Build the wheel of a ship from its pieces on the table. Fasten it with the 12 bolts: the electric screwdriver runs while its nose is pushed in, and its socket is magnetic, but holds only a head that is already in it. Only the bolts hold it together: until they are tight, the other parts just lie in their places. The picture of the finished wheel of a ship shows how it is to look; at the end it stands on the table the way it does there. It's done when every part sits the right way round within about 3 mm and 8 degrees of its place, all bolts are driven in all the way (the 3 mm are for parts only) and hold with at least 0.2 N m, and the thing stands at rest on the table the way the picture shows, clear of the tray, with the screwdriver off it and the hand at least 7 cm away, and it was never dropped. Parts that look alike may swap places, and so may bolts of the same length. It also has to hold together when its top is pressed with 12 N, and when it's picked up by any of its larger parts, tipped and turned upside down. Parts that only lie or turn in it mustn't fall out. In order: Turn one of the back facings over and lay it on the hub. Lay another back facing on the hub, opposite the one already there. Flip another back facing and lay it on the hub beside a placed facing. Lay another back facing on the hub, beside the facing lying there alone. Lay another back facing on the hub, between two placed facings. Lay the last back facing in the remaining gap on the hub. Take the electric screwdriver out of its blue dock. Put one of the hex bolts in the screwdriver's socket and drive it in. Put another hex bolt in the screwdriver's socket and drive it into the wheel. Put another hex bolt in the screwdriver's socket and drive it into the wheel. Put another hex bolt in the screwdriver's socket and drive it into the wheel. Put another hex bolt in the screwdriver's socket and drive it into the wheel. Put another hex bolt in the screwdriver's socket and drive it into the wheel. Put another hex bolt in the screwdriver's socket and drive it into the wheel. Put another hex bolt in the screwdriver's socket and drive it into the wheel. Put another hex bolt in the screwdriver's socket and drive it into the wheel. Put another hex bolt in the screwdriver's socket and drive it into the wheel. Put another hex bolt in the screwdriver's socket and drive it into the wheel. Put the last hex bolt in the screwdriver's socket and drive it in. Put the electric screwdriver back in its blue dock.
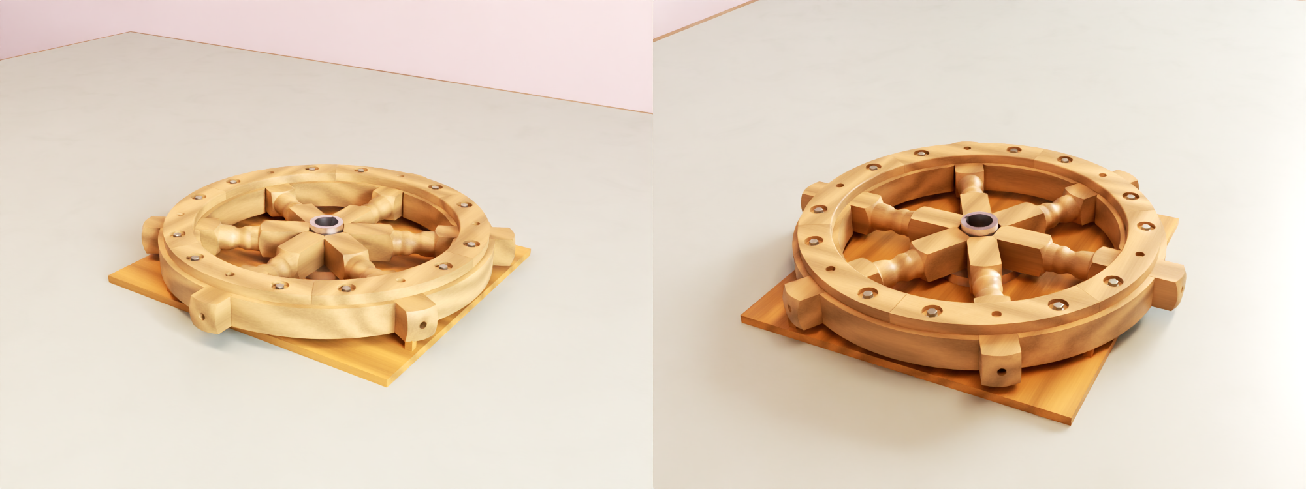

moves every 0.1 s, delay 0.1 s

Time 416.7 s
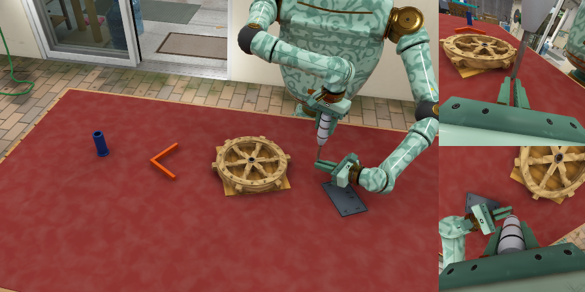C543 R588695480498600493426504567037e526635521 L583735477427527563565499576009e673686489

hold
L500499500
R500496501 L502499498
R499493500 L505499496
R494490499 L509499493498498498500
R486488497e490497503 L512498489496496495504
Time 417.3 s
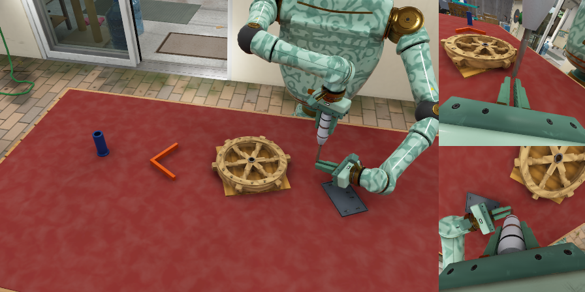C543 R587694480498600493426504567037e526635521 L584735475427527563565499576009e673686489

R474488495 L515497484493492490500
R464491492 L516497481490487485500
R456497490 L516497479487481478500
R453503489 L517496478486478473500
R456507489 L518497477487476470500
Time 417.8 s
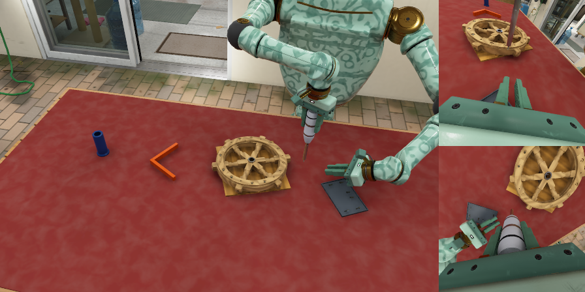C543 R573690477498600493426504567037e516633524 L593735466426552543549498587013e687678488

R464508491 L519500477490476469500
R476508495 L521503478493476468500
R486507497500501501500 L523505478495475467500
R494503499 L523508480498474466500
R498499500500500500500 L523510483501475467500
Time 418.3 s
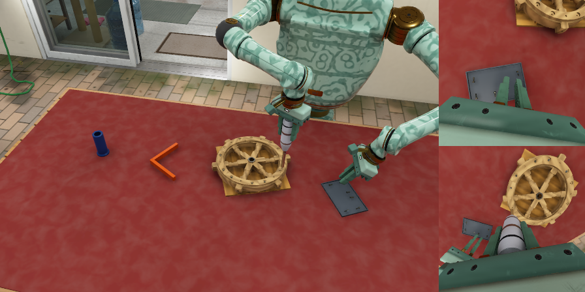C543 R556695473498600493427503568037e509635528 L605735454459591505507498600013e691662482

L520511487504478470500
L517510491505481474500
L512508495504486481500
L507505498503491488500
L503502500502496494500
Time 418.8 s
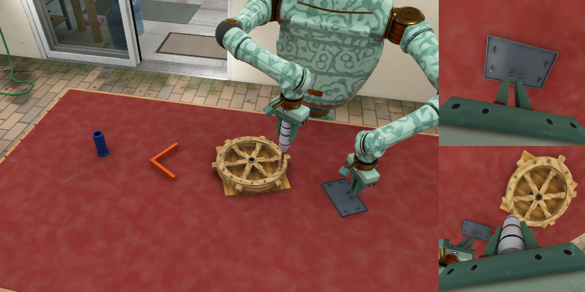C543 R555695472498600493427503568037e509635528 L616740448505600502470499595013e673658476

hold
L501500501
hold
hold
hold
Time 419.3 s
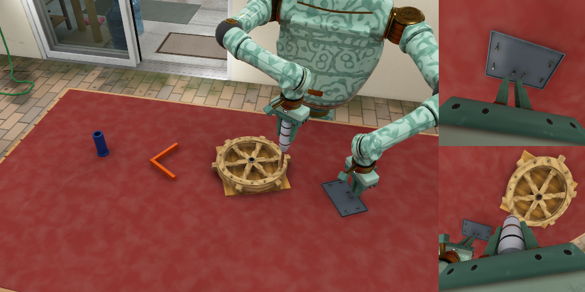C543 R555695473498600493427503568037e509635528 L618740448510599504467499594013e671658475

hold
hold
hold
hold
hold
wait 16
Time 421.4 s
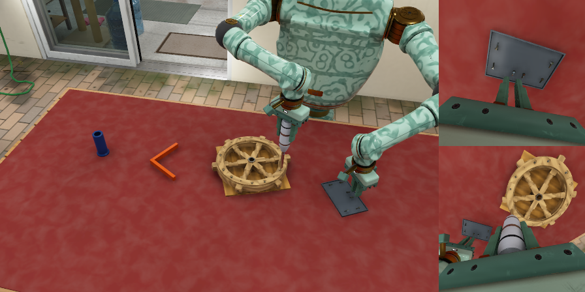C543 R555695473498600493427503568037e509635528 L617740448510599504467499594013e671658475

hold
hold
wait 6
R501500501 L500500501
R501502501 L500502501500502500500
R500503501 L501505500500504500500
